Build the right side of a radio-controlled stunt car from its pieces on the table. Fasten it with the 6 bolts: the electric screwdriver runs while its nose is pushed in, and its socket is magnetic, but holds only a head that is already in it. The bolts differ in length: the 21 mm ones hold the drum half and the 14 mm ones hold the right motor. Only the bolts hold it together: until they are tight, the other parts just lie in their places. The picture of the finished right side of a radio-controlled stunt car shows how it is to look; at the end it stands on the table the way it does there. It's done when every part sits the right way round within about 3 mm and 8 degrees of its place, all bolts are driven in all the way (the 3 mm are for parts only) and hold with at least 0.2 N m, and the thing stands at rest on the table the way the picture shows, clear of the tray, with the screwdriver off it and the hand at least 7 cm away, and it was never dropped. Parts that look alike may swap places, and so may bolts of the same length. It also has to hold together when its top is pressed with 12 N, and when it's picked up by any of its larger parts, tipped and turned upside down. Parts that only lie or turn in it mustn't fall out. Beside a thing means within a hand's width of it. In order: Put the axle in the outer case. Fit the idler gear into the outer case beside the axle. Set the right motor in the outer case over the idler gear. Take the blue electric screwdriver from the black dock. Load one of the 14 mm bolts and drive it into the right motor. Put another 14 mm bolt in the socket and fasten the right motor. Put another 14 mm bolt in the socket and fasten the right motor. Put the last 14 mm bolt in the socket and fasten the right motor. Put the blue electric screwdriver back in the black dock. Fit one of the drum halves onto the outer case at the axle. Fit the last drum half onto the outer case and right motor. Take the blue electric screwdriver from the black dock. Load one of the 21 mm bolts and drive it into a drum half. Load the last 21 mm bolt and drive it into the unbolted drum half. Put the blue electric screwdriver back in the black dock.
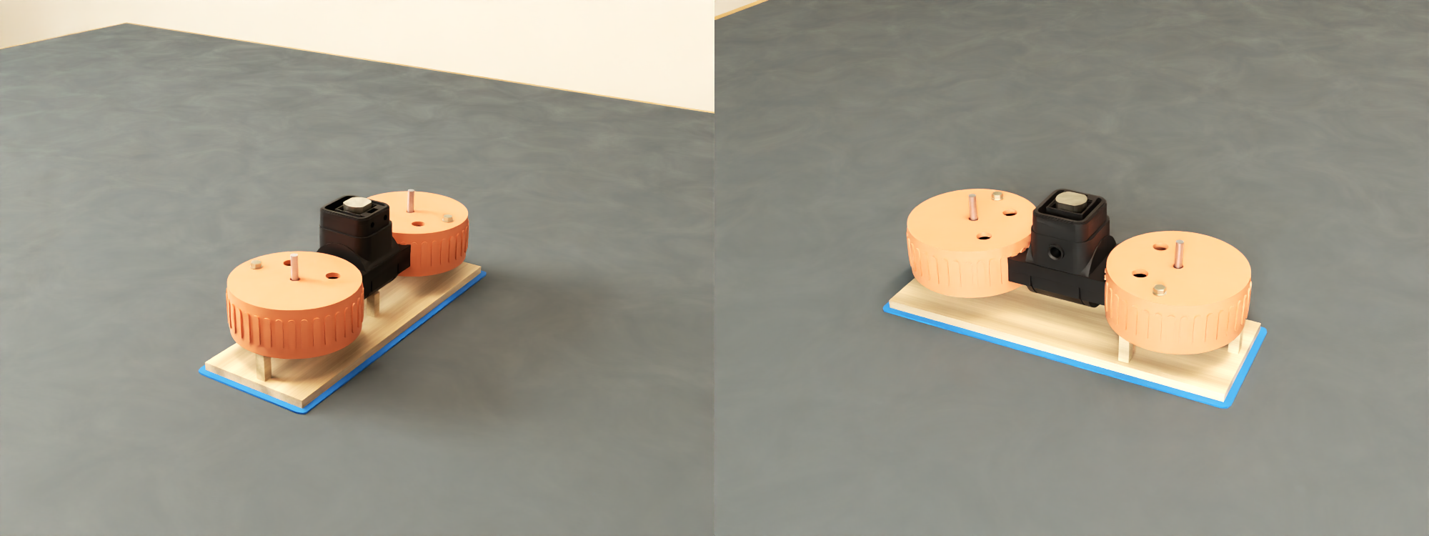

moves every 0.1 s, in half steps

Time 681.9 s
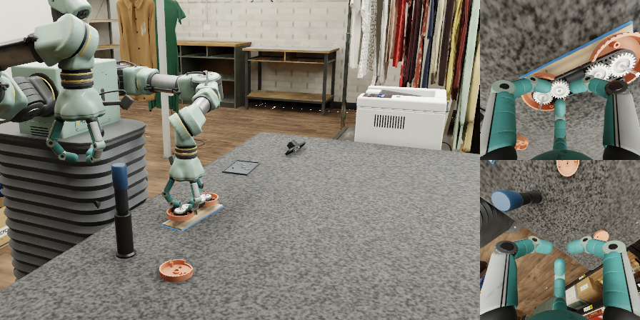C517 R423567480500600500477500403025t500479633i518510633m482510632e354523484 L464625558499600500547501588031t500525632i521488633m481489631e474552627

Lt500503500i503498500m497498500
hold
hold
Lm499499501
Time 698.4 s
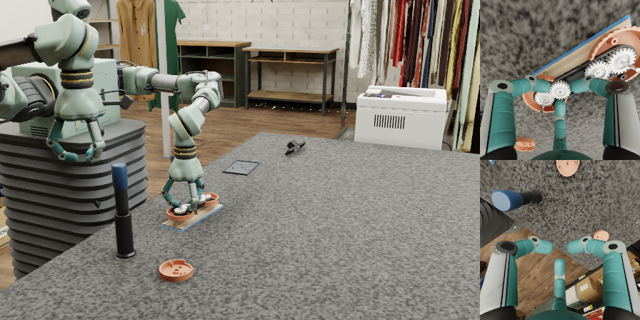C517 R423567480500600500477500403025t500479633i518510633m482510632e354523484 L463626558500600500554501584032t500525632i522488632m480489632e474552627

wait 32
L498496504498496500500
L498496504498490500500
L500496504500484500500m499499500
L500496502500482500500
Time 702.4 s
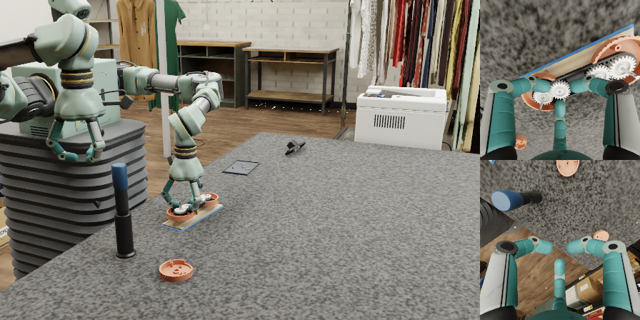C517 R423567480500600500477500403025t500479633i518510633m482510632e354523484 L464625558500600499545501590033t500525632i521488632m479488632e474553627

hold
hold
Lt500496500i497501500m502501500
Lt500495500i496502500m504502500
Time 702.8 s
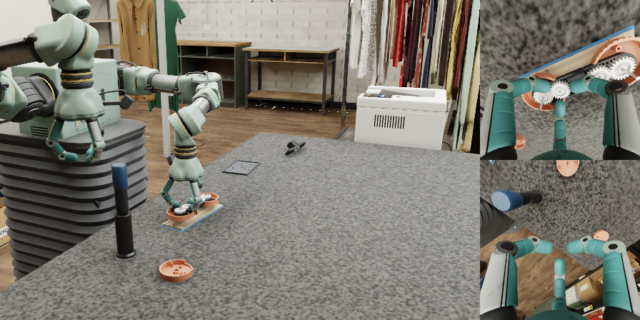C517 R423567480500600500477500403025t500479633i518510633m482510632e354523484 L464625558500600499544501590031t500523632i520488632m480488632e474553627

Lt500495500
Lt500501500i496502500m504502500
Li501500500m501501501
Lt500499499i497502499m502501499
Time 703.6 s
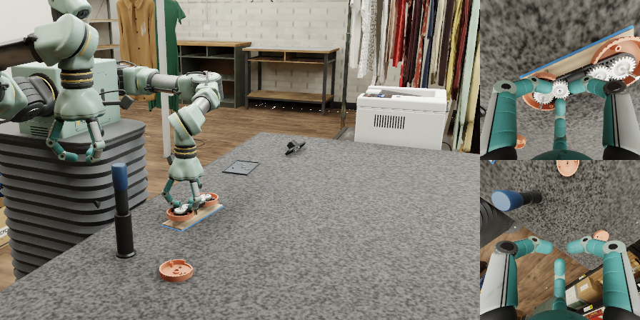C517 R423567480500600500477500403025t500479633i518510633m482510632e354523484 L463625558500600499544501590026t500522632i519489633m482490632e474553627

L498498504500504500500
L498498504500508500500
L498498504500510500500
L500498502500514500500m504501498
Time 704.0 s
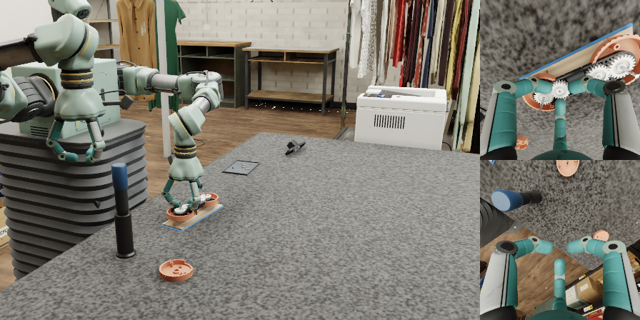C517 R423567480500600500477500403025t500479633i518510633m482510632e354523484 L463625558500600499547501588026t500522632i518489633m482490632e474552627

L500500502500518500500
L498500502500522500500i497503498
L498500502498522500500
L498500502498520500500
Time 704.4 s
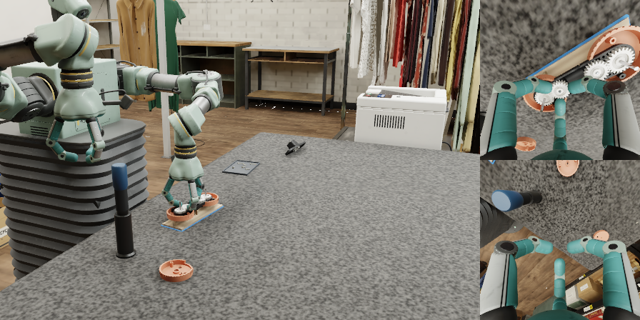C517 R423567480500600500477500403025t500479633i518510633m482510632e354523484 L463625558499600500555501583026t500522632i518489633m482490632e474552627

L498500502498518500500
L498500502500514500500
L498500504500512500500
hold
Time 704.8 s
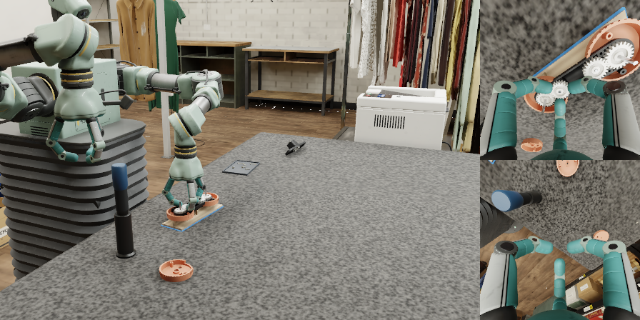C517 R423567480500600500477500403025t500479633i518510633m482510632e354523484 L463625558499600499563501578026t500521632i518489632m483490632e474552627

hold
hold
hold
Lm503501499
hold
hold
hold
hold
hold
hold
hold
hold
hold
hold
hold
hold
hold
Li497503498
hold
hold
Lm504501499
hold
hold
Lm503501499
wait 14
Lt500499499i498502499m502500499
Lt500499500i499500500m501500500
Lt500502500i501499500m499499500
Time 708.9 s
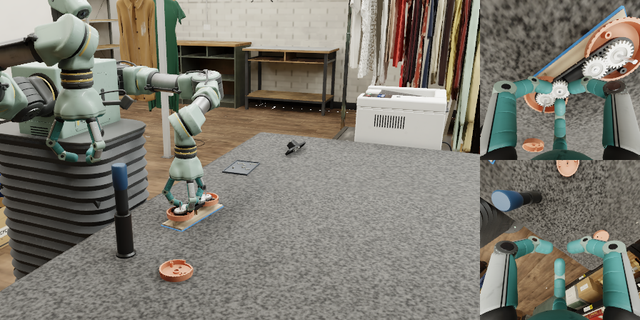C517 R423567480500600500477500403025t500479633i518510633m482510632e354523484 L463625558499600499563501577026t500521632i518489632m482490632e474552627

L498498502t500503500i503499500m497499500
Li503499500m497499500
hold
Li501499500m498499500
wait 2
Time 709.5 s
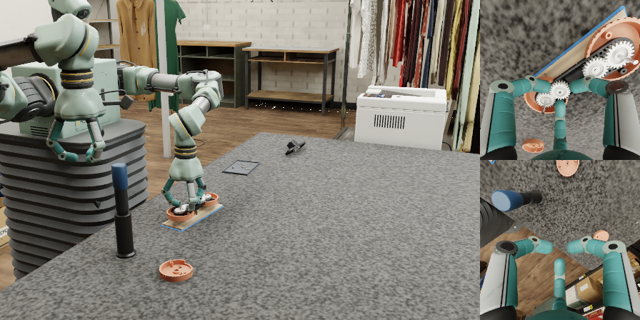C517 R423567480500600500477500403025t500479633i518510633m482510632e354523484 L463625558499600499563501577033t500524632i521488632m479488632e474552627

Li501500500
hold
Lt500501501m500500501
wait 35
L498496504
L500492504
L498484504
L498472502
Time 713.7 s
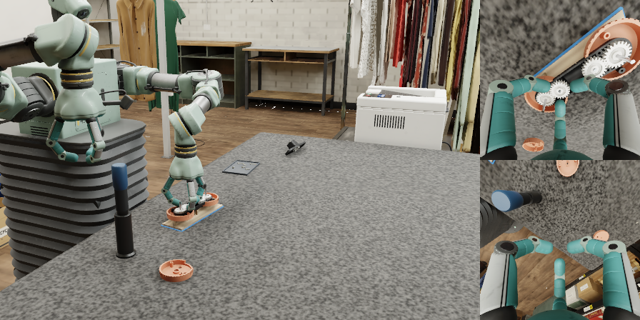C517 R423567480500600500477500403025t500479633i518510633m482510632e354523484 L463625558499600499563501577034t500525633i522488632m479488633e474551627

L498454500
L498440498
L498430500
L496432502
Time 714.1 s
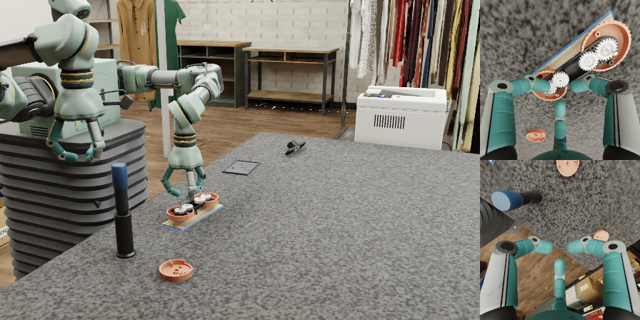C517 R423567480500600500477500403025t500479633i518510633m482510632e354523484 L463616558499600499563501577034t500525633i522488632m479488633e474546627

L498446502
L498462502
L498478502
hold
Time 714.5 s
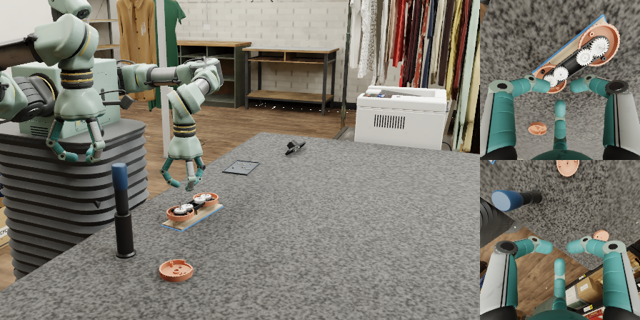C517 R423567480500600500477500403025t500479633i518510633m482510632e354523484 L463610558499600499563501577034t500525633i522488632m479488633e473542627

hold
hold
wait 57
B500502500
B500512501
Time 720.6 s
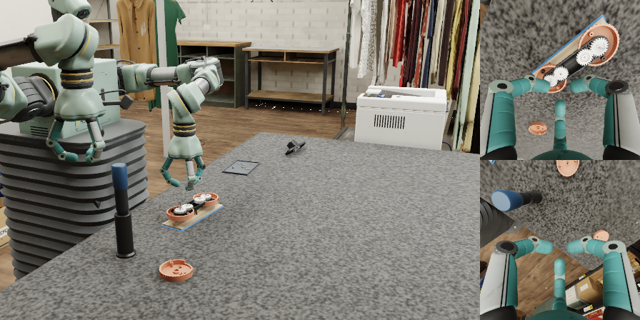C517 R423567480500600500477500403025t500479633i518510633m482510632e354523484 L463610558499600499563501577034t500525633i522488632m479488633e473541628

B501528501
L503496510 B502542502
B502548502
B501544503
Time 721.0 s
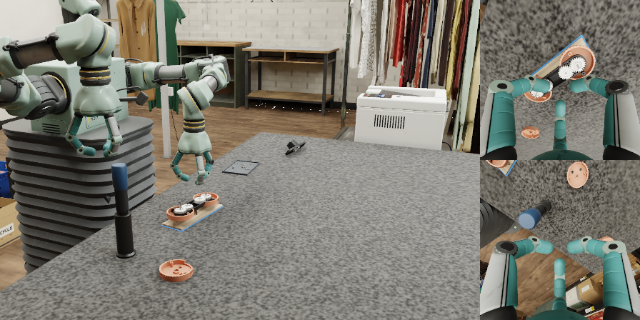C517 R430567494500600500477500403025t500479633i518510633m482510632e361523497 L470610572499600499563501578034t500525633i522488632m479488633e480541642

B501532502
hold
L488498487502500498500
L493500489
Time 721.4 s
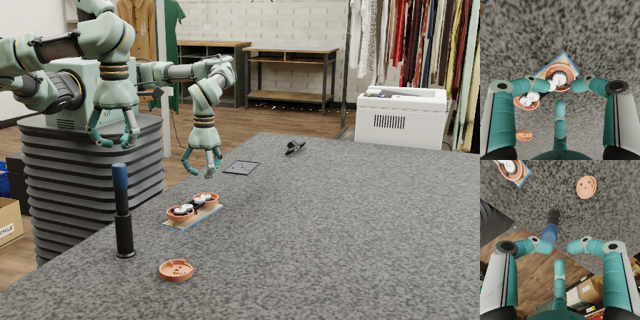C517 R434567502500600500477500403025t500479633i518510633m482510632e365523505 L474610580499600499563502578034t500525633i522488632m479488633e483541649

hold
hold
hold
hold
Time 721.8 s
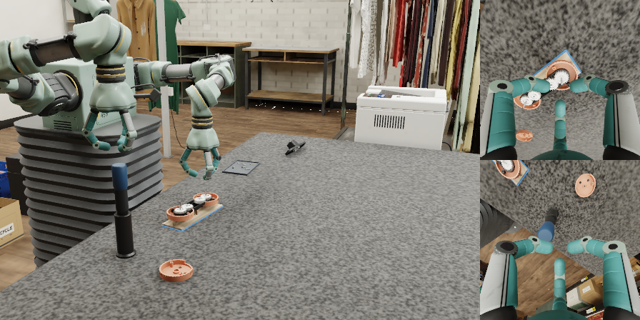C517 R434567501500600500477500403025t500479633i518510633m482510632e365523504 L474610579500600499563501578034t500525633i522488632m479488633e483541649

hold
hold
hold
hold
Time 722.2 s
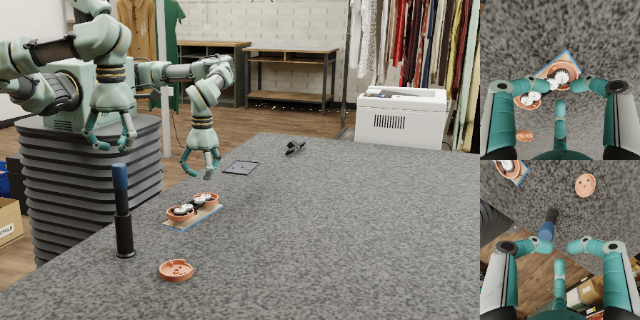C517 R433567500500600500477500403025t500479633i518510633m482510632e365523504 L473610579500600499563501578034t500525633i522488632m479488633e483541649

hold
hold
hold
hold
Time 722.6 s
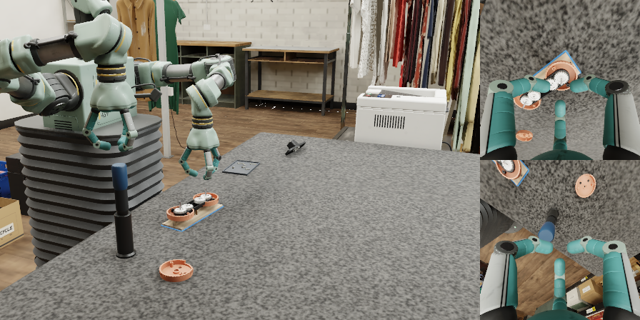C517 R434567501500600500477500403025t500479633i518510633m482510632e365523504 L474610579500600499563501578034t500525633i522488632m479488633e483541649

Lt500501501i501499501m499499501
Lt500510508i509494509m490494508
Lt500526514i526484516m473484515
Lt500545513i541476513m459476513
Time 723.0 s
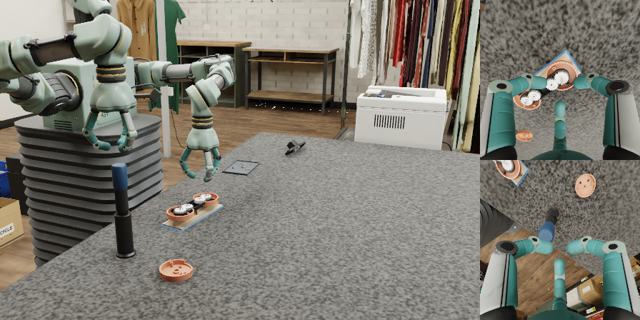C517 R434567501500600500477500403025t500479633i518510633m482510632e365523504 L473610579500600499563501578056t500536641i531482642m469482641e483541649

Lt500544506i539478505m461477505
Lm475486499
Lt500515498i512493498m488493498
hold
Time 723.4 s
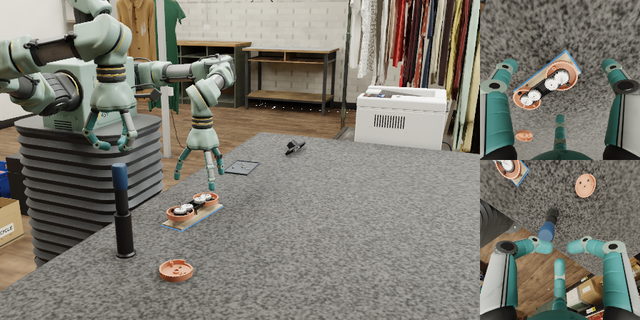C517 R434567501500600500477500403025t500479633i518510633m482510632e365523504 L473610579500600499563501578142t500579647i569460647m430460647e483541649

hold
hold
hold
Lt500498500i498501500m502501500
L503498510500502500500t500489500i491505500m509505500
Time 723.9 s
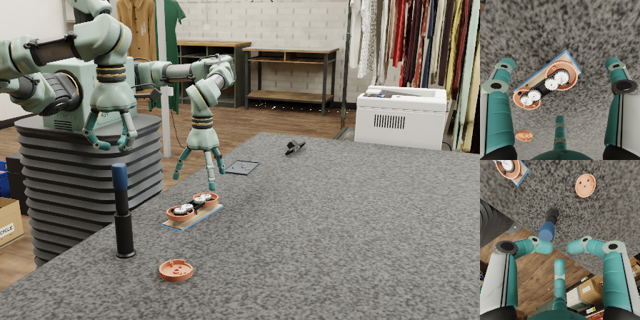C517 R434567501500600500477500403025t500479633i518510633m482510632e365523504 L473610579500600499563501578142t500582647i571459647m429459647e483541649

L508498519500504500500t500488500i490506500m510506500
L519498542500510498500t500489499i491505499m509505499
L532496569498518498500t500493499i491505499m509505499
L547496595498524496500t500494500i491506500m509505500
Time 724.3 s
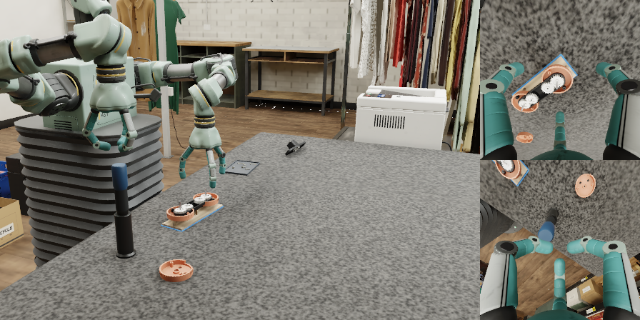C517 R434567501500600500477500403025t500479633i518510633m482510632e365523504 L476610583500600499566501575119t500568646i558466647m441466647e485541653

L558496618498530496500t500495500i490506500m510506500
L563494630498534496500t500494500i490506500m510506500
L565494633498536496500t500493500i490506500m510506500
L565492633498536496500t500492500i490506500m510506500
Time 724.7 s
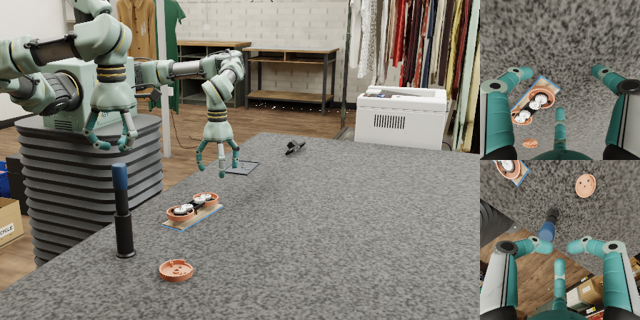C517 R434567501500600500477500403025t500479633i518510633m482510632e365523504 L485610602502600497578500563096t500561646i547473647m453473647e491539673

L565492633499536494500t500492500i490506500m510506500
L565492633499536494500t500492500i491505500m510505500
L566494635499536494500t500492500i496502500m504502500
L568494637499536494500t500491500i496502500m504502500
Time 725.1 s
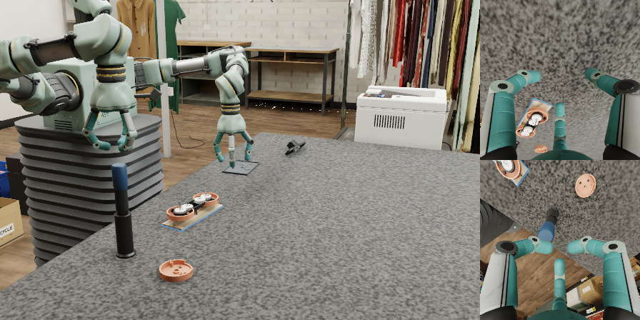C517 R434567501500600500477500403025t500479633i518510633m482510632e365523504 L496609622504600496588499547074t500551647i537479647m464479647e493537694

L568494641499536494500t500497500i499501500m501501500
L568492641499536494500t500497500i493504499m507504499
L567492643501536494500t500497500i493504499m507504499
L566492641501536494500
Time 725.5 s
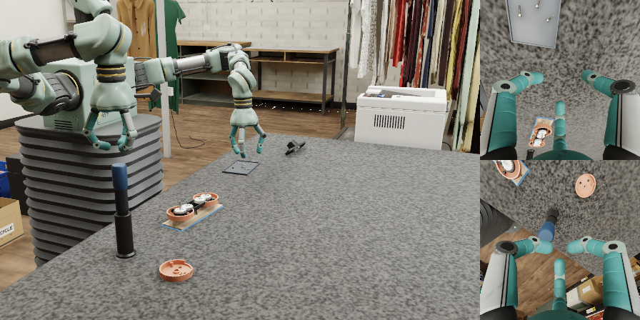C517 R434567501500600500477500403025t500479633i518510633m482510632e365523504 L506608643506600494596496529063t500545647i532482646m468482646e490536715

L566492641501536494500t500496499m503502499
L568494639501536494500t500496500i505497501m495497501
L570494639501536494500e458500591
L570494637501536494500m495497501
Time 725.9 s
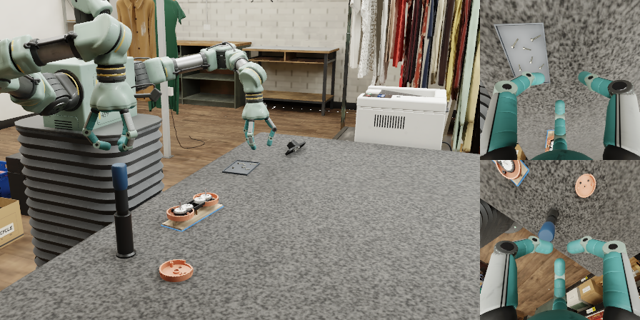C517 R434567501500600500477500403025t500479633i518510633m482510632e365523504 L517608664508599493599493510061t500541646i533481647m467481647e483536732

L570492637501536494500i502499500
L568492635501536492500
L568492635501536492500
L566492637501536492500
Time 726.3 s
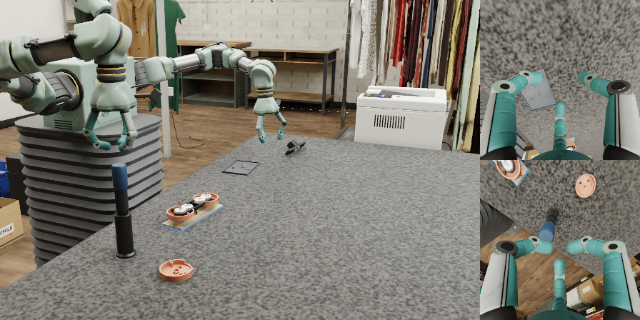C517 R434567501500600500477500403025t500479633i518510633m482510632e365523504 L528607685510599491599490492064t500540646i534480647m466480647e477537743

L566492637501538492500
L566492637501538492500
L564494636503536492500
L565494633503536492500
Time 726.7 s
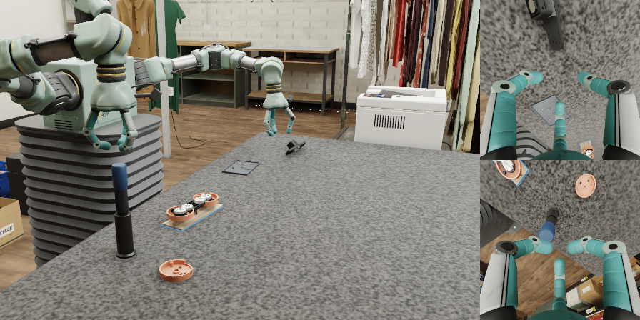C517 R434567501500600500477500403025t500479633i518510633m482510632e365523504 L538606706511599489595486472064t500540646i535480647m466480647e472539749

L565496631503536492500
L560504620503532492500
L550516605503528494500
L535528577501520494500
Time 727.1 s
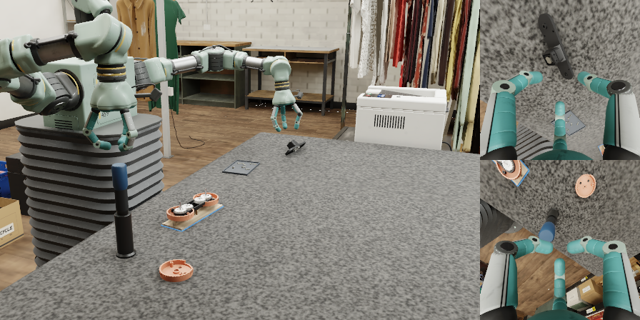C517 R434567501500600500477500403025t500479633i518510633m482510632e365523504 L548607725513598488588483456064t500540646i535480647m466480647e472541750

L522538550502514496500
L511538525
L503532512
L498520504
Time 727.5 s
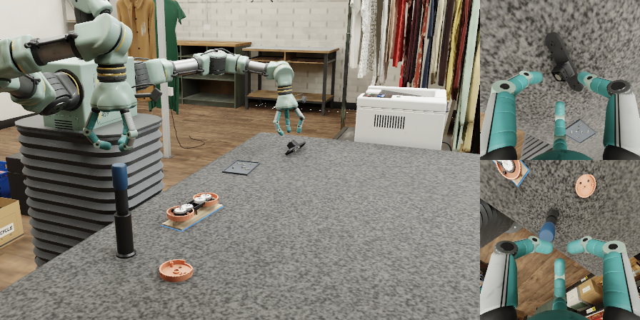C517 R434567501500600500477500403025t500479633i518510633m482510632e365523504 L551612731514598488585482451064t500540646i535480647m466480647e473545749

hold
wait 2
L498498500
hold
hold
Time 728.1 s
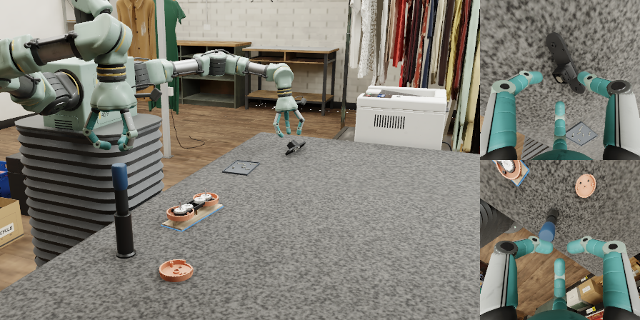C517 R434567501500600500477500403025t500479633i518510633m482510632e365523504 L551614731514598488585482451064t500540646i535480647m466480647e473545749

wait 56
L496498500500500498500t500498500i498501500m502502500
L496498500497500494500t500495500i494504499m506504499
L492502503492500487500t500495499
L487504506487502477500t500495499i494504499m506503499
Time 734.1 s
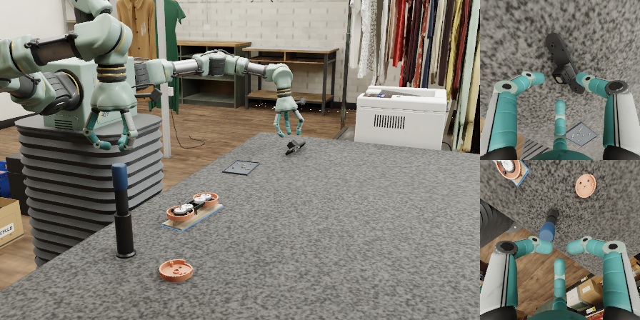C517 R434567501500600500477500403025t500479633i518510633m482510632e365523504 L551615731516598487585479451054t500536646i530483646m470483646e472546750

L481508508482502466500t500501500i502499500m498499500
L477510509477504454500i503498501m497498501
L473512509472504447500
L471512509469504443500
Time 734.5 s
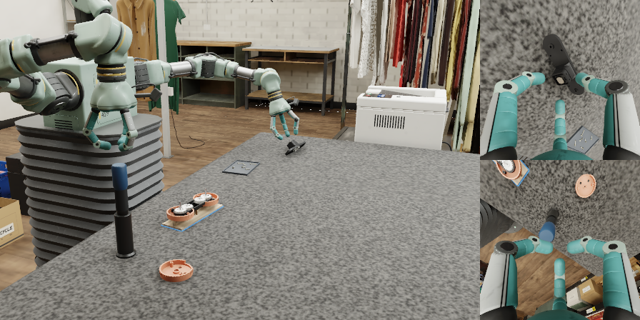C517 R434567501500600500477500403025t500479633i518510633m482510632e365523504 L549617732535591477577458453056t500537646i531482647m469482647e460550762

L471510511470502445500
L475508511472502451500
L481504510477502458500
L487502508484500470500
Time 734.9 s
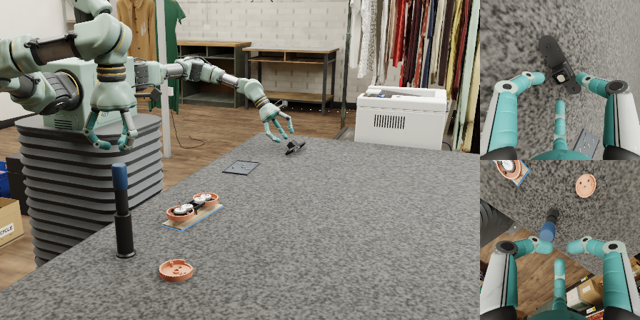C517 R434567501500600500477500403025t500479633i518510633m482510632e365523504 L546618733555576465564435459057t500537646i532482647m468482647e447554771

L491500505492500479500
hold
L496498500
hold
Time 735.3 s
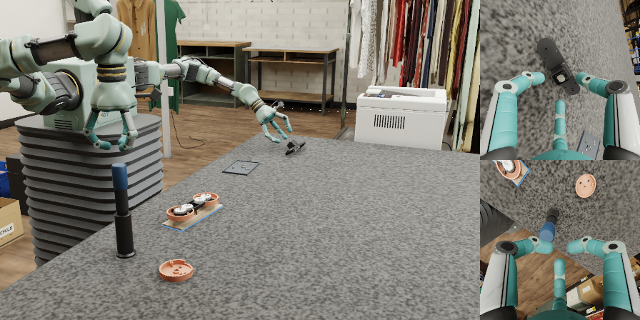C517 R434567501500600500477500403025t500479633i518510633m482510632e365523504 L545618734564567462556426463057t500537646i532482647m468482647e443554773

hold
hold
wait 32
L500498500498500500500
L504502498
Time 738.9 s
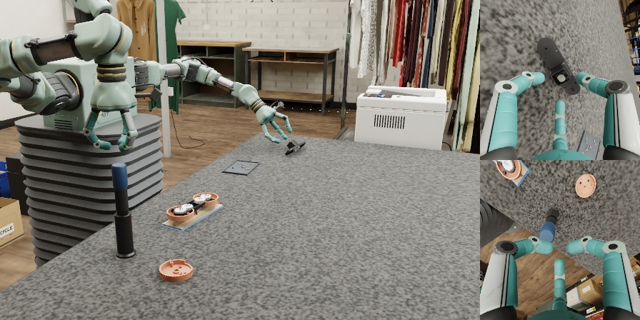C517 R434567501500600500477500403025t500479633i518510633m482510632e365523504 L545619734564567461555426463057t500537646i532482647m468482647e443554773

L509508493
L517516488
L522522485
L524528485500500502500
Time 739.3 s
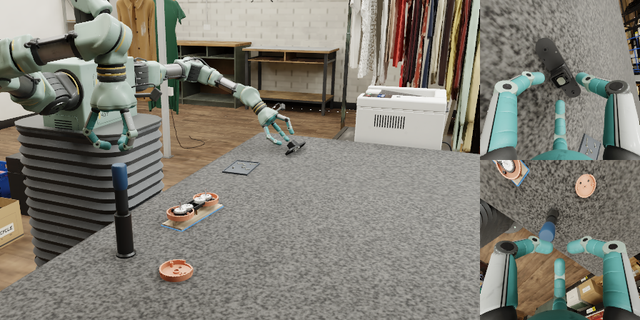C517 R434567501500600500477500403025t500479633i518510633m482510632e365523504 L547621733563567461556425463057t500537646i532482647m468482647e447554771

L526526483
L524526485
L521520486
L517516488
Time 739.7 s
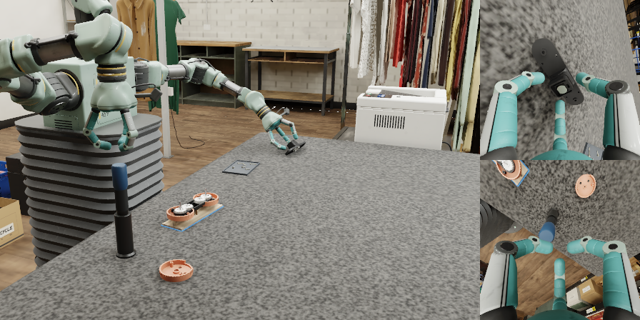C517 R434567501500600500477500403025t500479633i518510633m482510632e365523504 L552625730563567461556426463057t500537646i532482647m468482647e452556768

L511510493
L506506495
hold
hold
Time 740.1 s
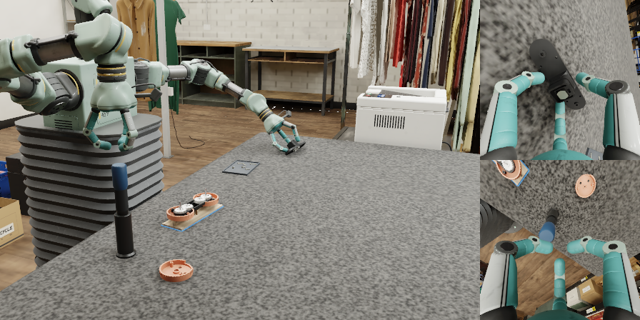C517 R434567501500600500477500403025t500479633i518510633m482510632e365523504 L553627729563567461556426463057t500537646i532482647m468482647e454556767

hold
Lt500499500i498501500m502501500
Lt500496500i495502500m505503500
hold
Lt500496500i495503500m505503500
